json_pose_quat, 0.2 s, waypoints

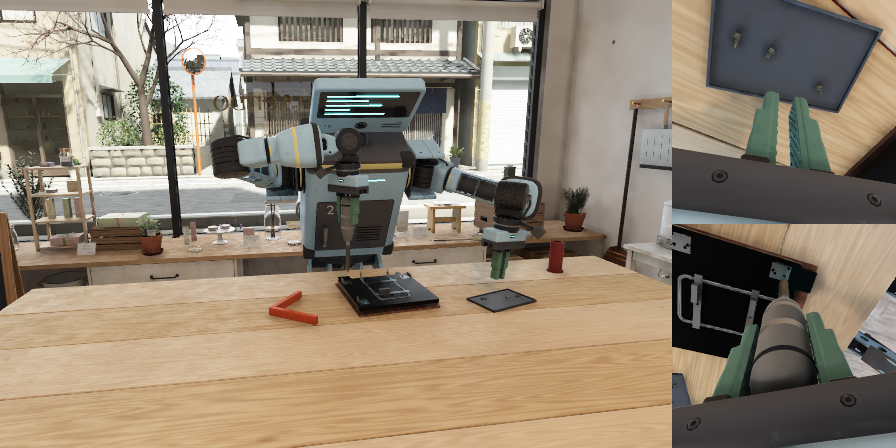R 410 -79 963, 0 0 -100, -82 -57 0, 37. L 542 293 826, -1 -11 -99, 36 -93 10, 11. Base. Camera 1572 -287 1201, -97 15 -21, 15 99 -1
{"right": {"position": [0.410, -0.079, 0.963], "rotation": [0.000, -0.885, 0.465, 0.001], "gripper": 0.037}, "left": {"position": [0.542, 0.293, 0.826], "rotation": [0.052, 0.982, 0.180, -0.014], "gripper": 0.011}, "base": [0.000, 0.000, 0.000]}

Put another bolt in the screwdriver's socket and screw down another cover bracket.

{"right": {"position": [0.410, -0.079, 0.964], "gripper": 0.027}, "left": {"position": [0.544, 0.297, 0.825], "rotation": [0.043, 0.988, 0.146, -0.013]}}
